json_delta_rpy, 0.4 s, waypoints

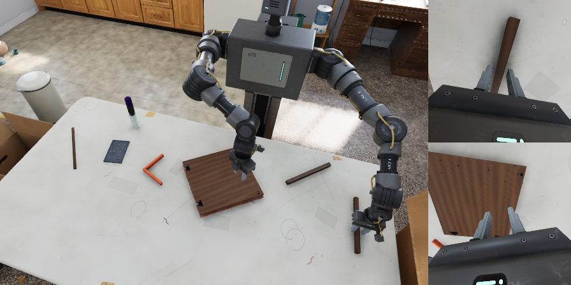R 522 8 157, 0 0 -100, 55 84 0, 36. L 559 548 25, 0 0 -100, 1 -100 0, 32. Base. Camera 1205 92 1166, -62 -19 -76, -30 95 1

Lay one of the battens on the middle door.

{"right": {"position": {"x": 0.1, "y": -0.2, "z": -0.1}}, "left": {"position": {"x": 0.5, "y": -0.8, "z": -13.4}, "rotation": {"roll": 0.0, "pitch": -0.1, "yaw": 0.0}}}
